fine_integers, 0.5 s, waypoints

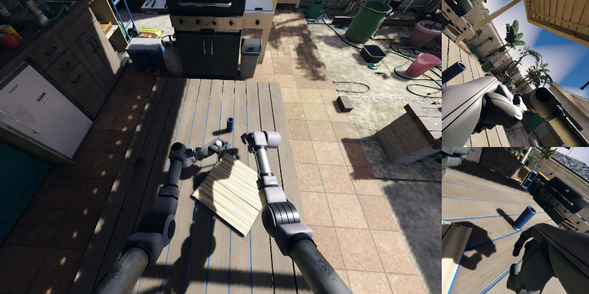R 677 -149 818, 0 0 -100, 90 45 0, 5, tips 16 32 108, 22 61 109, 5 44 74, -11 40 66, -27 38 59. L 568 -47 959, -40 -91 10, -92 39 -8, 0, tips 35 -63 103, 21 -37 69, 5 -36 68, -11 -32 63, -26 -32 57. Base. Head 0 60. Camera 227 0 1582, 50 0 -87, 0 -100 0
67658,-14937,81815,-16522,-26688,-64,516,1565,3211,10833,2212,6074,10949,500,4380,7422,-1130,4002,6605,-2706,3765,5929,56830,-4696,95945,7981,-13307,9921,0,3512,-6277,10341,2104,-3684,6911,500,-3586,6847,-1064,-3205,6308,-2600,-3243,5721,0,0,0,-15,10478

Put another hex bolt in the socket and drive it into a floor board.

67623,-14930,81806,-16517,-26688,-61,485,1574,3247,10870,2234,6060,10967,500,4379,7380,-1147,3989,6553,-2716,3749,5913,56573,-4765,95401,7971,-13287,9910,0,3442,-6474,10207,1904,-4387,5613,800,-4347,5794,-964,-4400,5504,-2501,-4151,4836,0,-3,-1,-20,10478
